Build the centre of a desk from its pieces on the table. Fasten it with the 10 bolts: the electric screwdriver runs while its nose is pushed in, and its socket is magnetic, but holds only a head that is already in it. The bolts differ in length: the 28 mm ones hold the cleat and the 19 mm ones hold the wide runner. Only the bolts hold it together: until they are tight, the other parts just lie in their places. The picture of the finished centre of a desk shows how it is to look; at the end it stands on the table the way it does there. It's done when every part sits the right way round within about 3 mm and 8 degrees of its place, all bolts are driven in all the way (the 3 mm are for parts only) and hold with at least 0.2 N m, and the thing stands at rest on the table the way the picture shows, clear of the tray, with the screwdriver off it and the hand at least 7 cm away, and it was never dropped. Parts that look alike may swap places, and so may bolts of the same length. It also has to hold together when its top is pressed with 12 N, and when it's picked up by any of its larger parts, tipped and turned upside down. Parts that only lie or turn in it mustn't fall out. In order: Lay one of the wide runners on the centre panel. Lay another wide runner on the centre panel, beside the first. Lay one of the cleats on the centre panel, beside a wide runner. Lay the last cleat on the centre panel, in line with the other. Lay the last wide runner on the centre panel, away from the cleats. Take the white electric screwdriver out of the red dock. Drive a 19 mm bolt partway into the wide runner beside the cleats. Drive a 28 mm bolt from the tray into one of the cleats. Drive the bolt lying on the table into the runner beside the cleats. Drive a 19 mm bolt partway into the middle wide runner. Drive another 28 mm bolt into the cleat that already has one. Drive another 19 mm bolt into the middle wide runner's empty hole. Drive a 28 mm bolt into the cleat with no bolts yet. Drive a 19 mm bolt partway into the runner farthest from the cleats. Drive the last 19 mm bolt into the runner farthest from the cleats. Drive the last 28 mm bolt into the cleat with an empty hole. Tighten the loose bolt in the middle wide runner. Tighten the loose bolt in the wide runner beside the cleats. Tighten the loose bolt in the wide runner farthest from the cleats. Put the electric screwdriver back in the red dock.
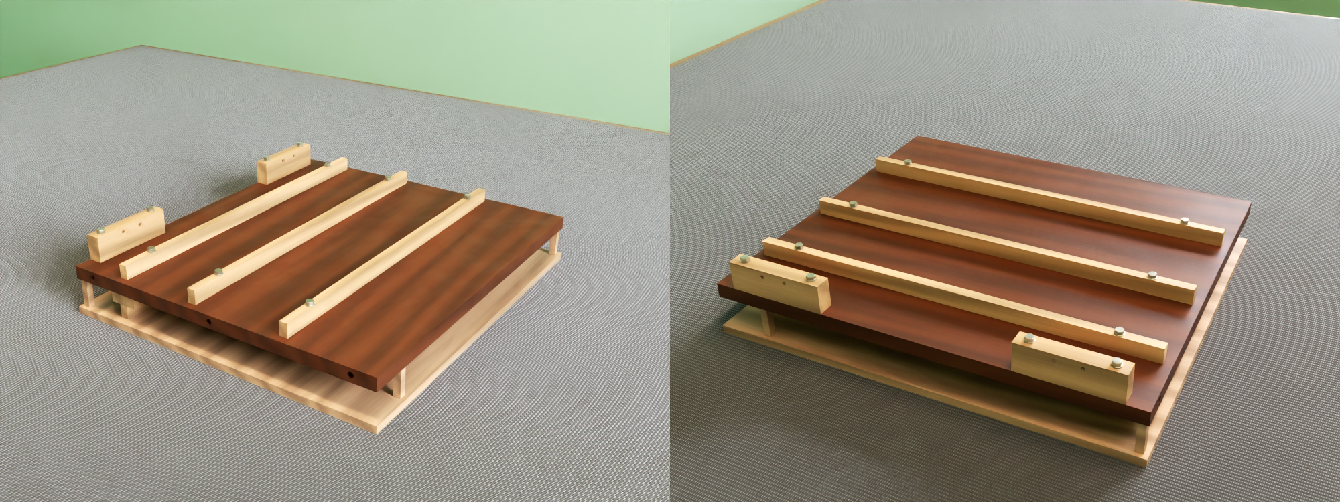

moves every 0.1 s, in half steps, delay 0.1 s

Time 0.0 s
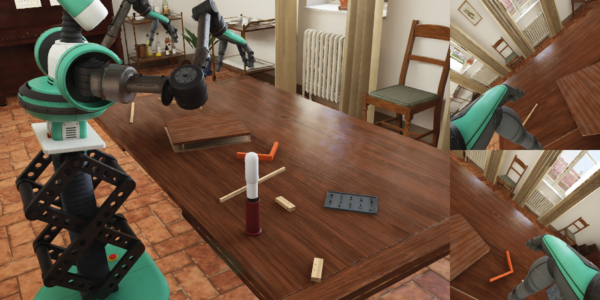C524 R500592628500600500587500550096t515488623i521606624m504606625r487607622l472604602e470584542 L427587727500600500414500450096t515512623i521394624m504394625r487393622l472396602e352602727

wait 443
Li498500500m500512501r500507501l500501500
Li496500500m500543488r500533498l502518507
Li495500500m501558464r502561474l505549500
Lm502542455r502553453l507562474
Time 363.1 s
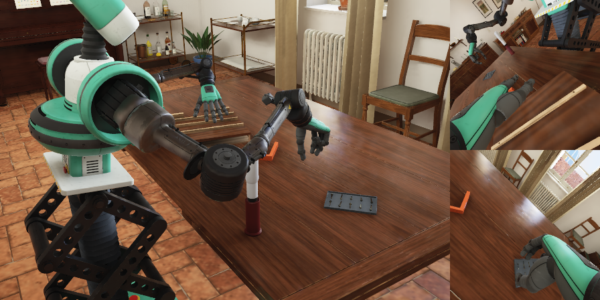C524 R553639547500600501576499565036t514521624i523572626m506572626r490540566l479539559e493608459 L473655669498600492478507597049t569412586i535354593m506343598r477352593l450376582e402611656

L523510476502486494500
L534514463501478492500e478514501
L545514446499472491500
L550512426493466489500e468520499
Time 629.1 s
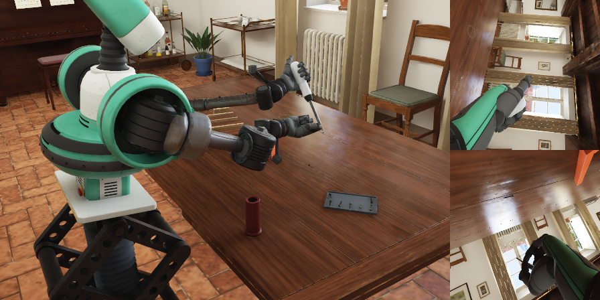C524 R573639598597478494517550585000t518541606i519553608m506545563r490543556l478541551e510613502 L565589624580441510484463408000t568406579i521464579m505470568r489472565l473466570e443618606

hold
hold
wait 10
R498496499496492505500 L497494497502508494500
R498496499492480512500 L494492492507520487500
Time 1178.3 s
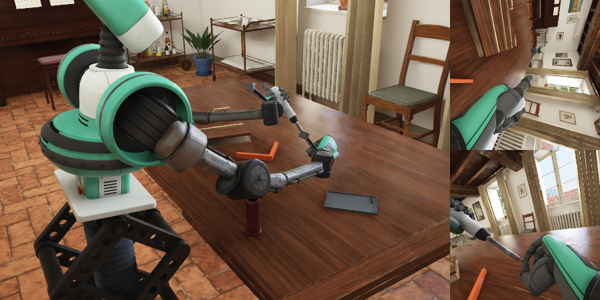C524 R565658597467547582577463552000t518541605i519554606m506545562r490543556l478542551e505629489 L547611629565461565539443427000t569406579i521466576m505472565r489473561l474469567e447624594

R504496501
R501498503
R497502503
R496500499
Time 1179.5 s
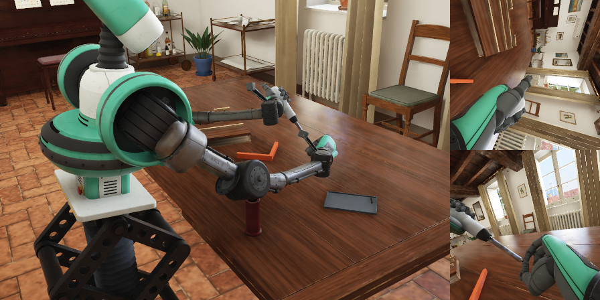C524 R564658598467547582577463552000t518541605i519554606m506545562r490543556l478542551e505629489 L547611629565461565539443427000t569406579i521466576m505472565r489473561l474469567e447624594

R499500504
R497498501
R496496499
R498494499
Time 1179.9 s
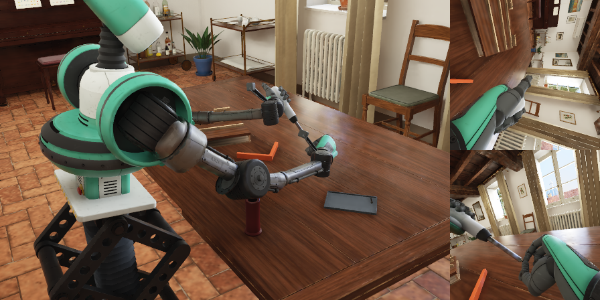C524 R564658598467547582577463552000t518541605i519554606m506545562r490543556l478542551e505629489 L547611629565461565539443427000t569406579i521466576m505472565r489473561l474469567e447624594

R501494503
R499498502
hold
R496498501
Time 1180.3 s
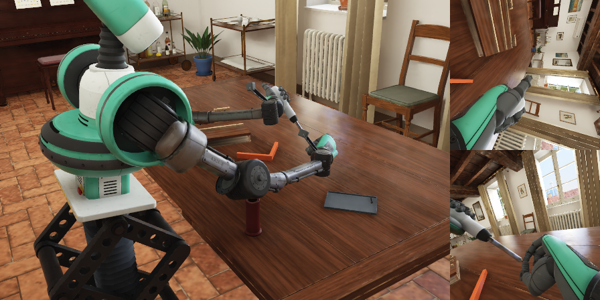C524 R565657598467547582577463552000t518541605i519554606m506545562r490543556l478542551e505629489 L547611629565461565539443427000t569406579i521466576m505472565r489473561l474469567e447623594

hold
R497498501
hold
hold
hold
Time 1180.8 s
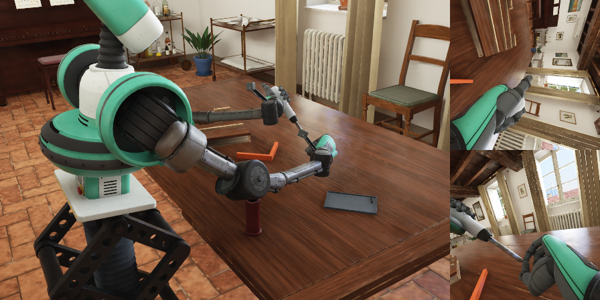C524 R564658598467547582577463552000t517541605i519554607m506545562r490543556l478542551e504629489 L547611629565461565539443427000t569406579i521466576m505472565r489473561l474469567e447624595

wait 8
L500498500499500497500
R500498500497498501500 L501496496505510493500
R500498500497496501500 L501494492513518488500
R499498502497496503500 L499492491516522485500e471506528
R497498501497496503500 L500492489517524483500
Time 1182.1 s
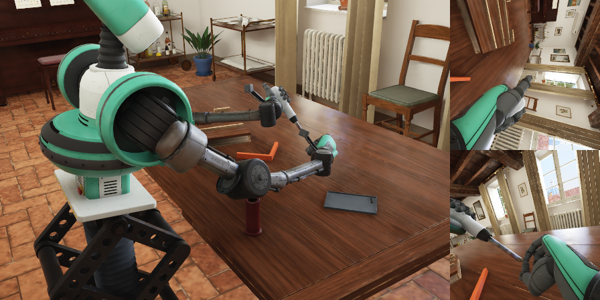C524 R564658598465548581576464554000t517541605i519554606m506545562r490543556l478542551e505628489 L547611628568455559531445422000t569406579i521466576m505472565r489473561l474469567e444625596

R497498501497496501500 L500492489517526483500
R498498499497496501500 L500494489517526483500
R497496501497496503500 L500492489517524483500
R497496501497496503500 L498492489516524485500l500499496
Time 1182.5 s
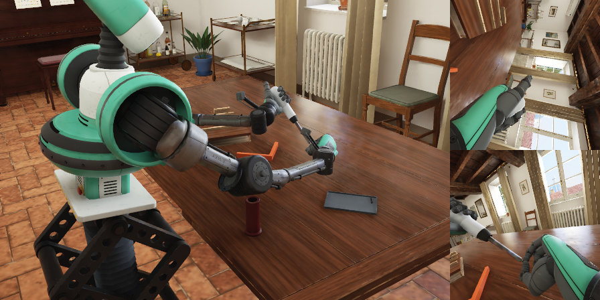C524 R564658598462548579576467556000t517541605i519554606m506545562r490543556l478542551e506626490 L547609626571441539510454412000t569406579i521466576m505472565r489473561l474469567e438626602

R497496501497496501500 L498494489516524485500e482492521
R499496502497496501500 L498494489517524483500
R499496502497496503500 L498494489517524483500
R497496501497496503500 L495496490515524482500
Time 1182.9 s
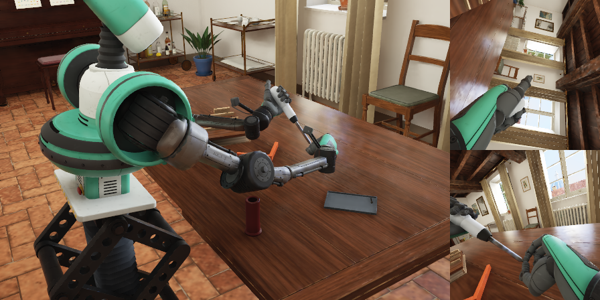C524 R564657598459549577575469559000t517541605i519554606m506545562r490543556l478542551e507624491 L547607623569430518489465407000t569406579i521466576m505472565r489473561l474470566e434624607

R497496501497494501500 L495496490515524482500
R497496501497496501500 L495496490516524485500
R497498501497498501500 L496496494510514491500l500499496
Rt503512493 L497498497
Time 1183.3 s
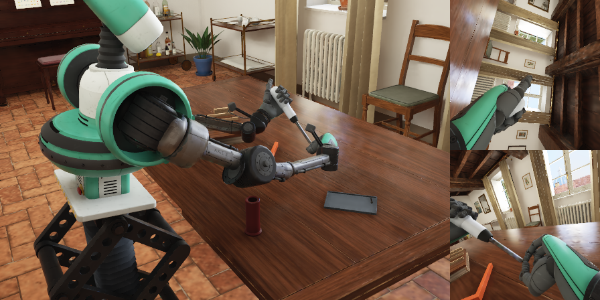C524 R564657598456550575573472562000t517541605i519554607m506545562r490543556l478542551e508622493 L546606620562421497469479407000t569406579i521466576m505472565r489473561l474470566e431623610

R500498500
hold
hold
hold
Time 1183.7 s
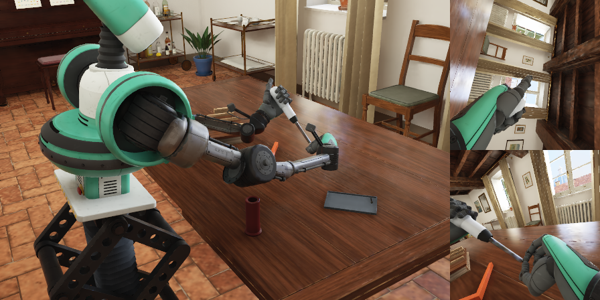C524 R564657598456550574573472562000t517541605i519554606m506545562r490543556l478542551e509621493 L545606619560421495467481407000t569406579i521466576m505472565r489473561l474470566e431623610

L500498500497498501500
R498500499503502499500 L501498504492490506500
L502500507486482510500
R499500497503504499500 L502502507483478513500e508506490
R499498497503504497500i503487489 L502500507482478515500
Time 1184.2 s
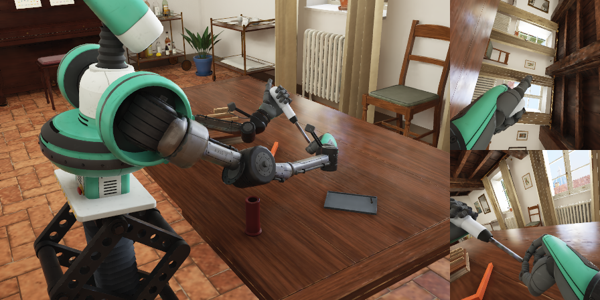C524 R564657598456550575573472562000t518541605i519554607m506545562r490543556l478542551e508622493 L546607621564423503474475407000t569406579i521466576m505472565r489473561l474470566e431624609

R500500500503504497500 L502500507482478515500
R500498500 L502500507485480512500
R500500500501502498500 L501500503491488507500
L500498500i500500494
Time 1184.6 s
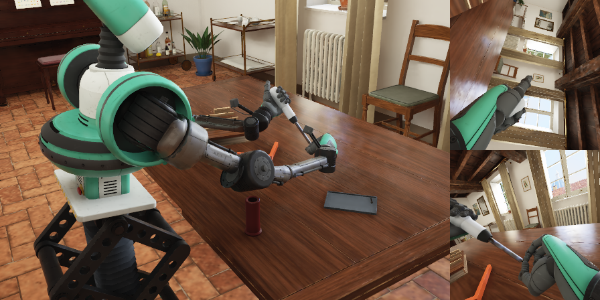C524 R564657598459549577574469559000t518541605i519554606m506545562r490543556l478542551e507624491 L546608623569431522492463407000t569406579i521466576m505472565r489473561l474470566e434625606

hold
hold
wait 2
L500496500497502501500
Rt501512493
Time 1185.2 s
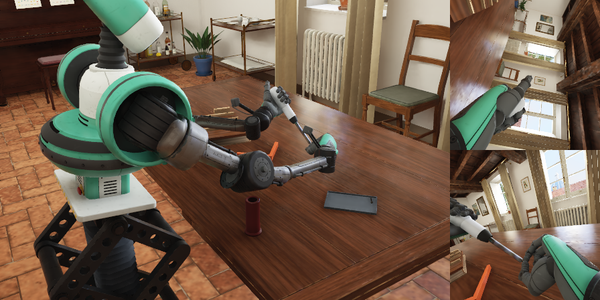C524 R564657598460549577575469559000t518541605i519554606m506545562r490543556l478542551e507625491 L547608623569432524494462408000t569406579i521466576m505472565r489473561l474470566e434625605

hold
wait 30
Ri503486489
hold
hold
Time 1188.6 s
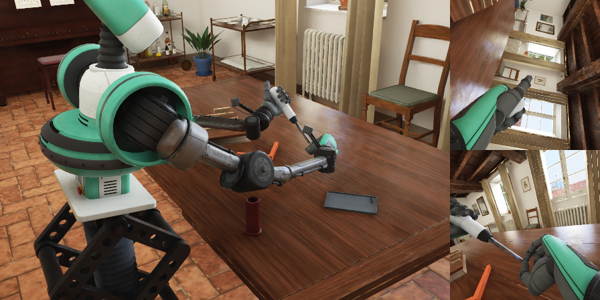C524 R564657598460549577575469559000t518541605i519554606m506545562r490543556l478542551e507625491 L547608623569432524494462408000t569406579i521466576m505472565r489473561l474470566e434625605

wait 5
R498498499t500511494
hold
R497500501t500509495i502489492
Rt500503499i501496498
Rt500499500i500501500
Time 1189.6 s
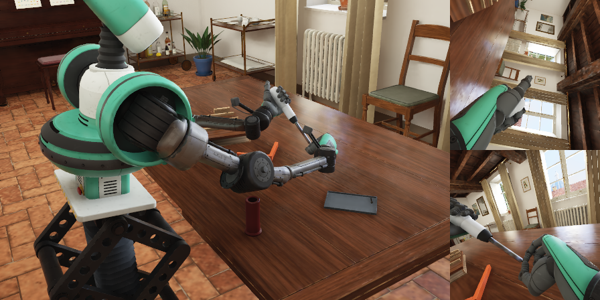C524 R564658598460549577575469559000t518541605i520554606m506545562r490543556l478542551e507625491 L547608623569432524494462408000t569406579i521466576m505472565r489473561l474470566e434625606

Rt500498500
Rt500498500i499503500
Rt500497500i499503500
Rt500495500i499505500m500500502r500499501l500499501
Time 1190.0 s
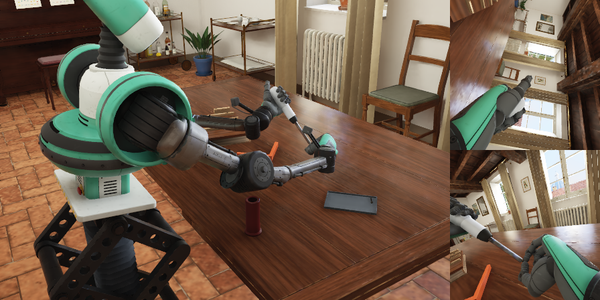C524 R564658598460549577575469559000t518539605i519555606m506545562r490543556l478542551e507625491 L547608623569432524494462408000t569406579i521466576m505472565r489473561l474470566e434625606

Rt499494502i499504501m500499506r500497503
Rt499495501m500498507r500498506l501498505
Ri500502501m500499507l501499504
Rm500500505
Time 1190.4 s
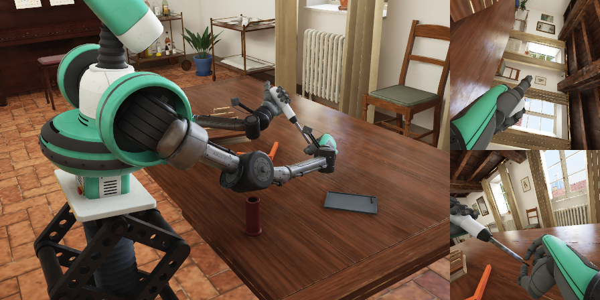C524 R564658598460549577575469559003t518533606i518560607m506543568r490540559l478540553e507625491 L547608623569432524494461408000t569406579i521466576m505472565r489473561l474470566e434625606

Rm500501504r500500502l500500502
Rm500500502r500500502
Rm500500502r500500502l500500502
Rr500500502l500500502
Rr500500502
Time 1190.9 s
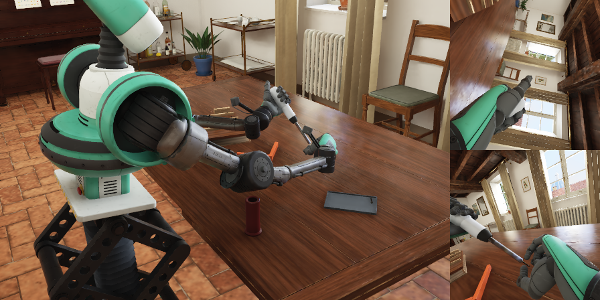C524 R564658598460549577575469559005t517532606i518561608m506543574r490540564l478539557e507625491 L547608623569432524494461408000t569406579i521466576m505472565r489473561l474470566e434625606

Rl500500502
hold
Rl501500501 L498498499500500500500
hold
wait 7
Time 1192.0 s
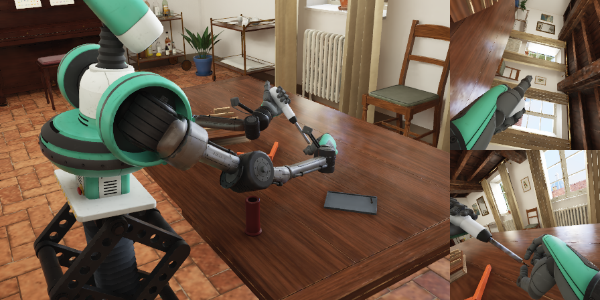C524 R564658598460549577575469559005t517532606i518561608m506543574r490540566l479539560e507625491 L546608623569432524494461408000t569406579i521466576m505472565r489473561l474470566e434625606

hold
hold
hold
hold
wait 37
